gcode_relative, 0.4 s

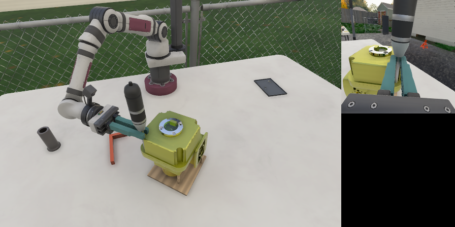R 515 -134 205, 61 79 -5, 79 -61 -1, 10. Camera 866 -125 561, -74 15 -65, 22 97 -4

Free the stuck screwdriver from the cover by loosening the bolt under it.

G91 G1 X0.4 Y0.0 Z0.1 A-0.1 B-0.2 C9.7 S0.5
